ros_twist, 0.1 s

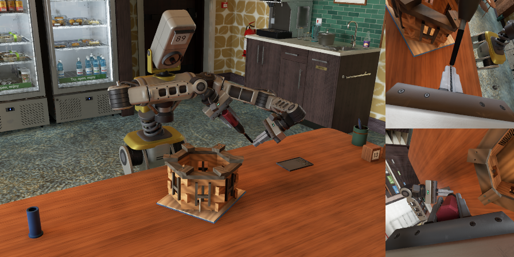R 458 86 298, 24 65 -72, -16 -71 -69, 30. L 445 221 174, -43 -61 -66, -90 27 34, 2. Base. Camera 1688 -857 827, -80 49 -34, 52 85 1

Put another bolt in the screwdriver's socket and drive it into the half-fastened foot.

right_twist: {linear: {x: 0.000, y: 0.000, z: 0.000}, angular: {x: 0.01, y: 0.12, z: -0.13}}
right_gripper: {position: 0.000}
left_twist: {linear: {x: 0.001, y: -0.009, z: 0.006}, angular: {x: 0.00, y: 0.00, z: 0.00}}
left_gripper: {position: 0.000}
cmd_vel: {linear: {x: 0.000, y: 0.000}, angular: {z: 0.00}}
